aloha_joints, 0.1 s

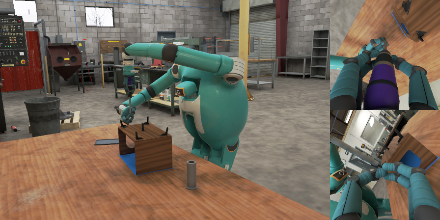R joints 17 62 -29 96 -21 57 -141, 398 -192 942, 17 99 1, 57 -10 -81, 0, tips 0 -4 128, 12 3 130, -12 4 130. L joints 119 6 -75 57 -72 90 116, 403 -197 1087, 1 -6 -100, 77 64 -3, 21, tips 0 19 144, 12 -20 146, -12 -17 146. Torso joints 485. Base. Camera 1099 1338 1319, -51 -84 -20, -85 52 -3
[2.082, 0.097, -1.312, 0.992, -1.260, 1.569, 2.032, 0.16, 0.000, 0.019, 0.144, 0.012, -0.020, 0.146, -0.012, -0.017, 0.146, 0.300, 1.081, -0.498, 1.677, -0.371, 0.996, -2.467, 0.00, 0.000, -0.004, 0.128, 0.012, 0.003, 0.130, -0.012, 0.004, 0.130, 0.485, 0.000, 0.000, 0.000]

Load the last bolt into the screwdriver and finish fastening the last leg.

[2.096, 0.060, -1.311, 0.915, -1.254, 1.591, 2.005, 0.04, 0.000, -0.009, 0.130, 0.012, 0.006, 0.135, -0.012, 0.003, 0.137, 0.300, 1.081, -0.498, 1.676, -0.371, 0.997, -2.468, 0.00, 0.000, -0.001, 0.127, 0.012, 0.001, 0.128, -0.012, 0.002, 0.129, 0.485, 0.000, 0.000, 0.000]
